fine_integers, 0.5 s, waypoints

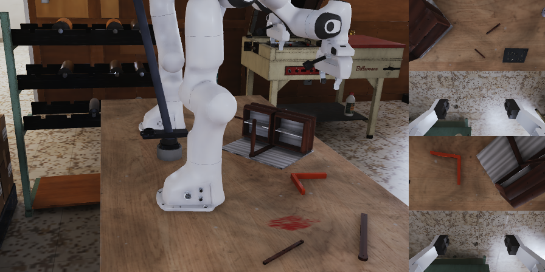R 558 -192 335, 0 0 -100, 0 100 0, 80. L 559 337 389, 0 0 -100, 0 100 0, 80. Camera -231 -1581 674, 22 91 -34, 98 -22 3
55781,-19204,33464,-25,31373,-32,8000,55900,33677,38919,0,-31387,-14,8000

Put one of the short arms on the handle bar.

55781,-19204,33464,-25,31373,-32,8000,56106,33778,37240,-139,-31394,-14,8000
